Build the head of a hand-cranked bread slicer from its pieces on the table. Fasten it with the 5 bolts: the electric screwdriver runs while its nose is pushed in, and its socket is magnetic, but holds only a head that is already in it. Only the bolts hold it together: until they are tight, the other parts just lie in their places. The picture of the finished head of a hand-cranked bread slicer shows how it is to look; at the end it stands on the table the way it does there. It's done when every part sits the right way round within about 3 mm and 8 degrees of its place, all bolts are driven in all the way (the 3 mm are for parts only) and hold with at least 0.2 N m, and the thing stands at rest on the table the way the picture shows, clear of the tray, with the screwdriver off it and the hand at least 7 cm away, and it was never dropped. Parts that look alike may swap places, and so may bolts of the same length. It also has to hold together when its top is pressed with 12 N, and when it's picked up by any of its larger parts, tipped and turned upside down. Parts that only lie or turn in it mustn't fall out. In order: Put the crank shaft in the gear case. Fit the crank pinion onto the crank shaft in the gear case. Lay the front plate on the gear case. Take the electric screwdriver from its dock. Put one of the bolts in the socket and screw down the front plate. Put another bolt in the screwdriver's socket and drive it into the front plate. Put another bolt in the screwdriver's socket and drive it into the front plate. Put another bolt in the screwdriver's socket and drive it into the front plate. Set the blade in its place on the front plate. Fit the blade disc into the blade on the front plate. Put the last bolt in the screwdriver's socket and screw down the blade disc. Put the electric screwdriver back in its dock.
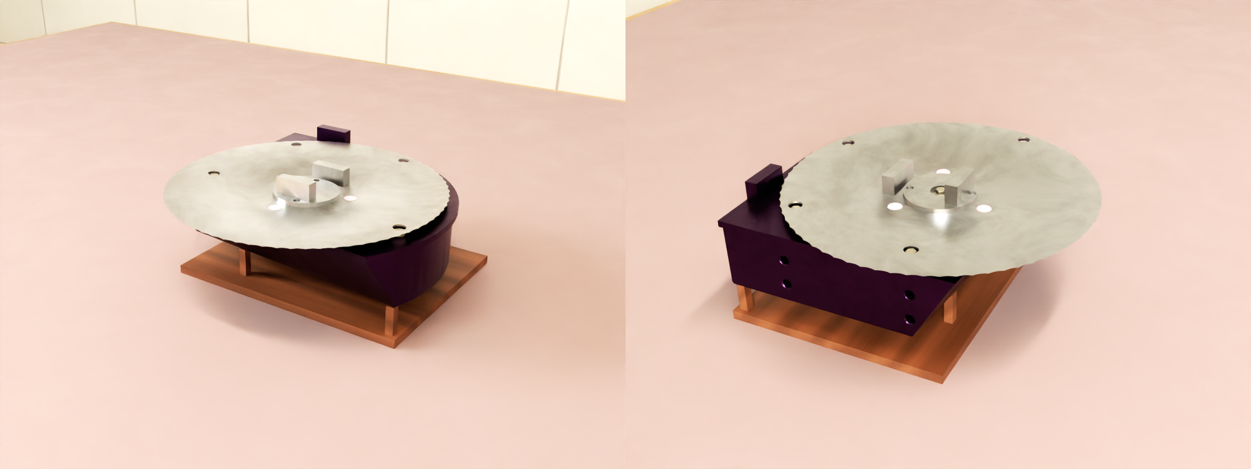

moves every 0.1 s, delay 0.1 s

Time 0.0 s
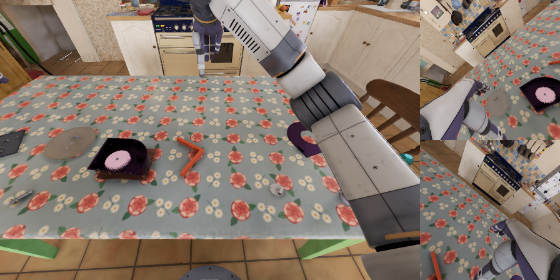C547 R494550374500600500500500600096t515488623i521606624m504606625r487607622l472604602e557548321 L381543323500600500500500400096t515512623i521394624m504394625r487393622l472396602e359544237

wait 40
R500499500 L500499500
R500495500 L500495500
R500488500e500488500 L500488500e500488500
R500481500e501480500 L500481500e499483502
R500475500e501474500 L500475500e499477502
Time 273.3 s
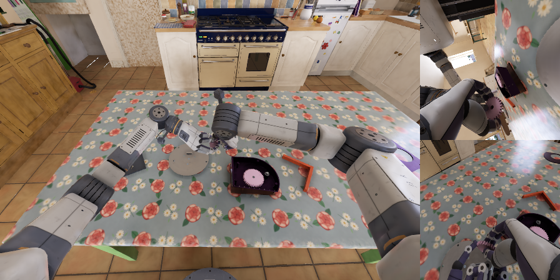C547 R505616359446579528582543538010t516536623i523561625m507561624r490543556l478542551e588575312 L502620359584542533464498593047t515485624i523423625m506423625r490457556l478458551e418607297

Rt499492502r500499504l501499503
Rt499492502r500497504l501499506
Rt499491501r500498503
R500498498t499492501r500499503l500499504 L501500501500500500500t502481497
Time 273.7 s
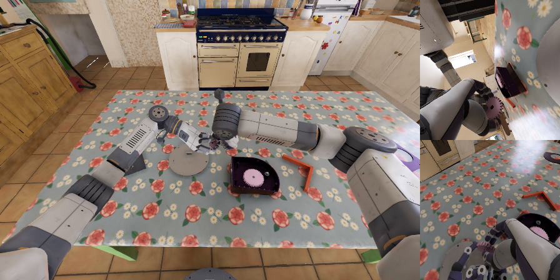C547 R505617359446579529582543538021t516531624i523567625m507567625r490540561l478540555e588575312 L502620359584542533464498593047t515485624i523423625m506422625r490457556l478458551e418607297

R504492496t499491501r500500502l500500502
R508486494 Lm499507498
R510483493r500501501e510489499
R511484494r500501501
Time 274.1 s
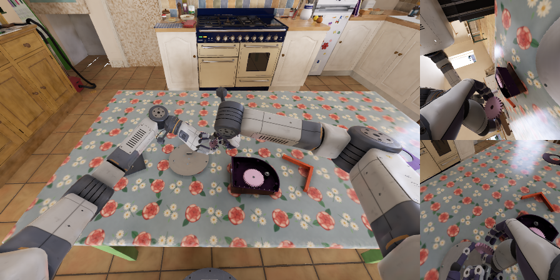C547 R507614358446579528582543538027t515525625i523566625m507567625r490539564l478539559e590574311 L502620359585542533464498593047t516485624i523423625m506422625r490457556l478458551e418607296

R509486495r500501501
R506490496t500503500r500500501
R503496498t500505500r500500501
hold
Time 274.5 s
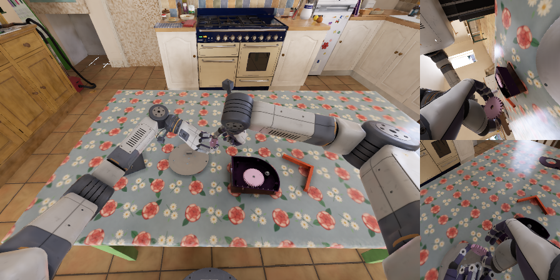C547 R511607356446579528582543538030t515522625i523566625m507567625r490540565l479539559e594570311 L502619359585542533464498593047t516485624i523423625m506422625r490457556l478458551e418606297

hold
hold
hold
Lt501481497
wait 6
Lm500508498
hold
hold
hold
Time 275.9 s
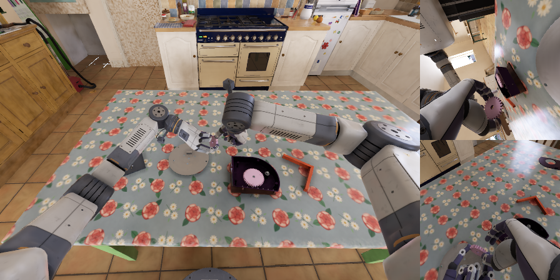C547 R511607356446579528582543538025t515527625i523566625m507567625r490540566l479539559e594570310 L502619359584542533464498593047t516484624i523423625m506422625r490457556l478458551e418606297

hold
hold
hold
Lt500482497
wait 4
Lt501482497
hold
hold
hold
R502499500 Lt502482497
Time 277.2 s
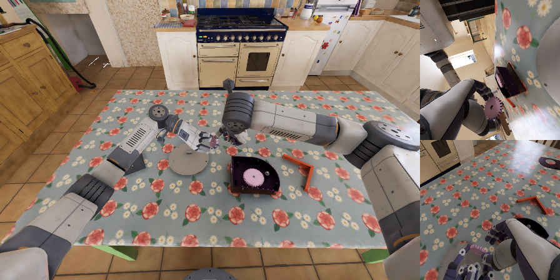C547 R511607356446579528582543538025t515527625i523566625m507567625r490540566l479539559e594570310 L502619359584542533464498593047t515484624i523423625m506422625r490457556l478458551e418606297

R511496500499496498500
R523491500498490495500
R535487498497484492500
R544486495497481490500e537481479
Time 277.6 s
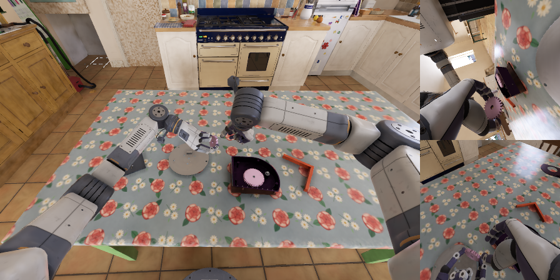C547 R518604355447582522580539545025t515527625i523566625m507567625r490540566l479539559e598568309 L502619359585542533464498593047t516485624i523423625m506422625r490457556l478458551e418606297

R550485494497479490500
R553484495497478489500
R554484496498478488500 L500500500
R554485496500478488500
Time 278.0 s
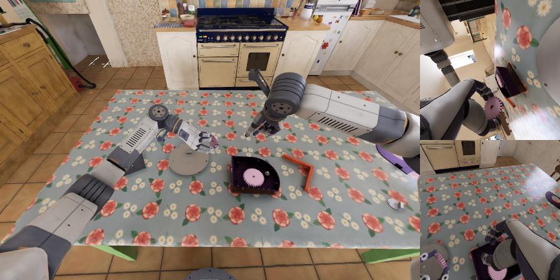C547 R539598353457590504568530567025t515527625i523566625m507567625r490540566l479539559e614561298 L502619359584542533464498593047t516485624i523423625m506422625r490457556l478458551e418606297

R553486494501478488500e532486463
R552485492502477488500 Le499498500
R551485491502477489500
R550484492503478489500
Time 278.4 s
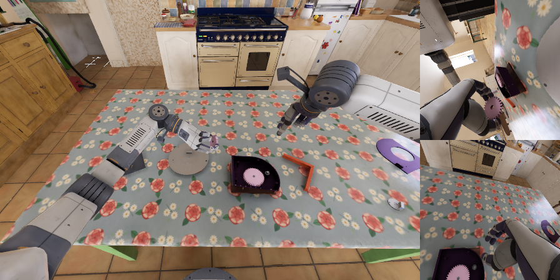C547 R562592349474596494547518586025t515527625i523566625m507567625r490540566l479539559e628555282 L502619359584542533464498593047t516485624i523423625m506422625r490457556l478458551e418607297

R550485492504478489500
R549484492505478489500
R548485493506480490500
R544486494506482492500
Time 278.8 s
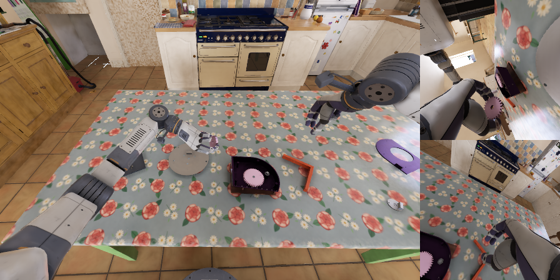C547 R584586346491599495519507598025t515527625i523566625m507567625r490540566l479539559e637553265 L502619359584542533464498593047t516485624i523423625m506422625r490457556l478458551e418606297

R533490496504486494500
R522495498503490496500
R512499500
Lm500508498
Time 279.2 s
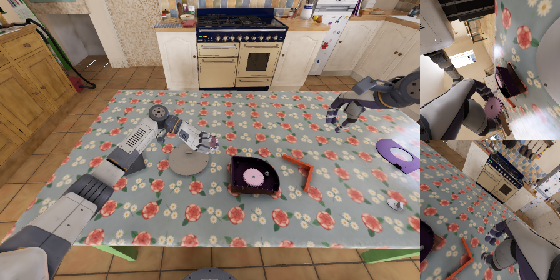C547 R597582345499600500501500600025t515527625i523566625m507567625r490540566l479539559e640553252 L502619359584542533464498593047t516485624i523423625m506422625r490457556l478458551e418606297

hold
R499499500
hold
hold
B500497500
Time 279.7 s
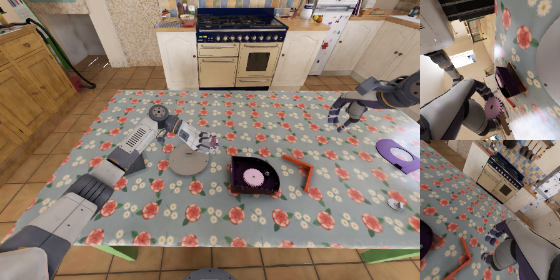C547 R598582345499600500501500600025t515527625i523566625m507567625r490540566l479539559e640553252 L502619359584542533464498593047t516485624i523423625m506422625r490457556l478458551e418606297

Lt501481497 B500489500
B500478500
R503502500500499500500 B500468500
B500459500
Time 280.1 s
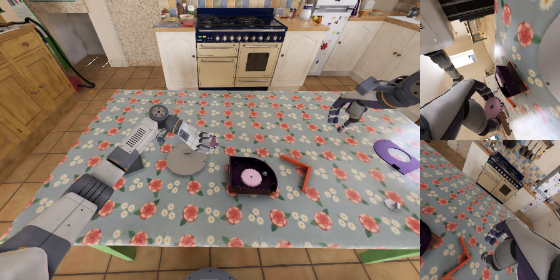C547 R598582345500600500501500600025t515527625i523566625m507567625r490540566l479539559e642553252 L502619359585542533464498593047t516484624i523423625m506422625r490457556l478458551e419606297

R502501500500500500500 B500450499
B499444499
R501500500 B499439500
B500435500
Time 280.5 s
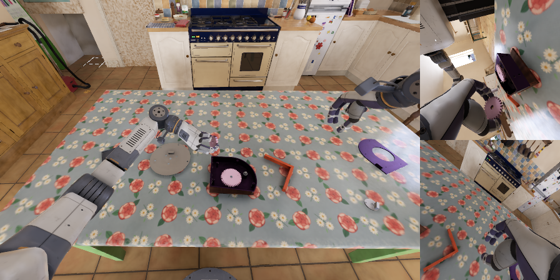C547 R598582345500600500501500600025t515527625i523566625m507567625r490540566l479539559e641553251 L502619359585542533464498593047t516484624i523423625m506422625r490457556l478458551e418606297

B500433500
B500432499
B499433499
B499436500
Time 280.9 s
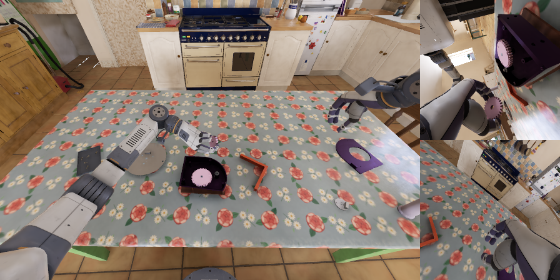C547 R598582345500600500501500600025t515527625i523566625m507567625r490540566l479539559e640553252 L502619359584542533464498593047t516484624i523423625m506422625r490457556l478458551e418606297

B500440500
B500444500
B500452499
B500461500
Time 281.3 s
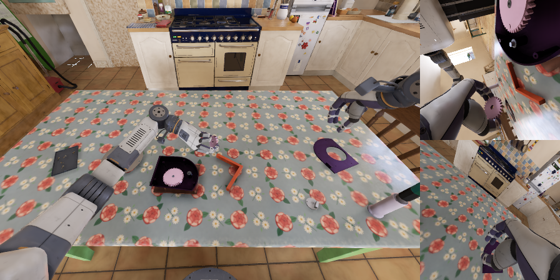C547 R597582345500600500501500600025t515527625i523566625m507567625r490540566l479539559e640553252 L502619359584542533464498593047t516484624i523423625m506422625r490457556l478458551e417606297

B500470500
B500479500
B500489500
hold
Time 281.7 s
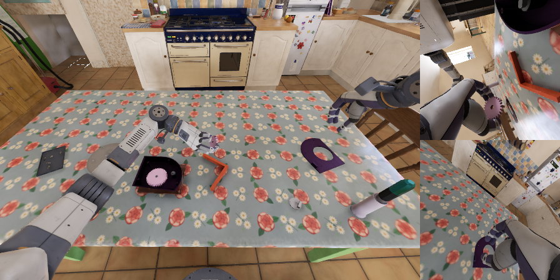C547 R597582345500600500501500600025t515527625i523566625m507567625r490540566l479539559e640553252 L502619359584542533464498593047t516484624i523423625m506422625r490457556l478458551e417606297

hold
hold
hold
hold
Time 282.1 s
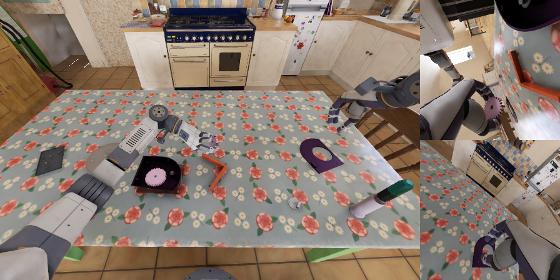C547 R598582345500600500501500600025t515527625i523566625m507567625r490540566l479539559e641553252 L502619359585542533464498593047t516484624i523423625m506422625r490457556l478458551e418606297

hold
hold
hold
hold
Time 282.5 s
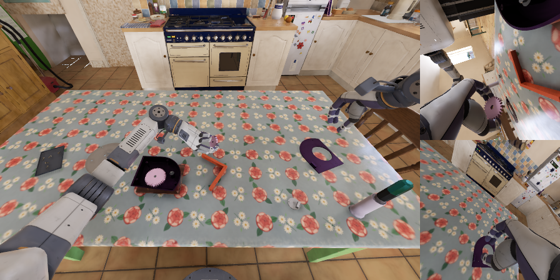C547 R598582345500600500501500600025t515527625i523566625m507567625r490540566l479539559e640553252 L502619359584542533464498593047t516484624i523423625m506422625r490457556l478458551e417606297

hold
hold
hold
hold
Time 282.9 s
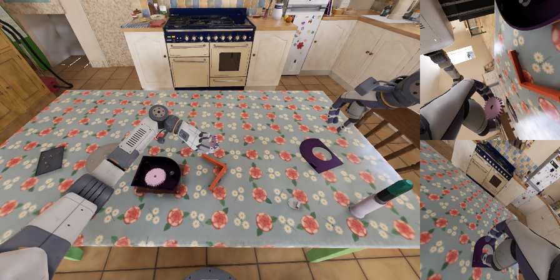C547 R598582345500600500501500600025t515527625i523566625m507567625r490540566l479539559e640553252 L502619359584542533464498593047t516484624i523423625m506422625r490457556l478458551e418606297

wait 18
L499497499499497501500
L495489497498490503500
L491480494497483506500
L487472491495476509500
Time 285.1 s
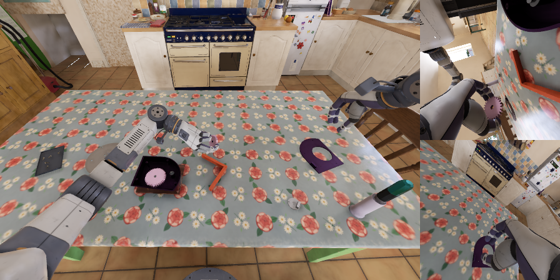C547 R597582345500600500501500600025t515527625i523566625m507567625r490540566l479539559e640553251 L501617359581544538458499591047t516484624i523423625m506422625r490457556l478458551e415607295

L486470489493471509500
L488473490491469508500
L490480490490469507500
L490485491489469507500
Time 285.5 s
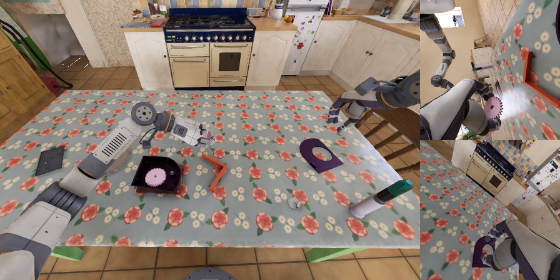C547 R598582345500600500501500600025t515527625i523566625m507567625r490540566l479539559e640553252 L495607356555558560427499568047t516484624i523423625m506422625r490457556l478458551e402604290

L489489491489469506500
L488491492488469504500
L488494492487469502500
L488497491487468501500t501482497
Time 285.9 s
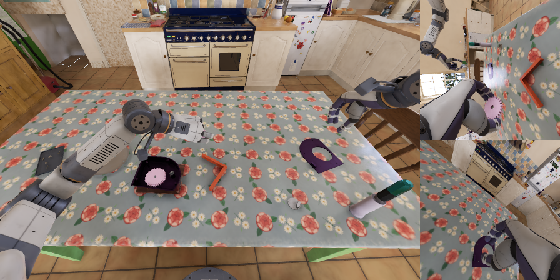C547 R598582345500600500501500600025t515527625i523566625m507567625r490540566l479539559e640553252 L489602353520572567404499529047t516484624i523423625m506422625r490457556l478458551e396599289

L488499491487468500500
L487500492487469499500
L486502493487469498500
L485505493487469496500
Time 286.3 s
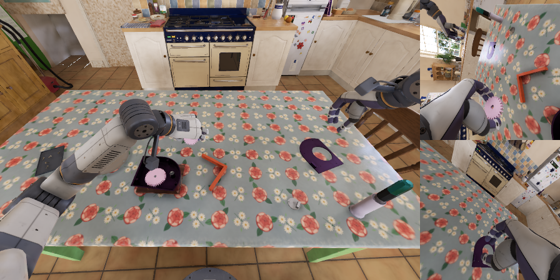C547 R598582345500600500501500600025t515527625i523566625m507567625r490540566l479539559e640553252 L482602349491583554401500484047t516484624i523423625m506423625r490457556l478458551e398599291

L485508494488468495500
L485510494489469494500
L486512494490469492500e509514494
L486515494491469491500
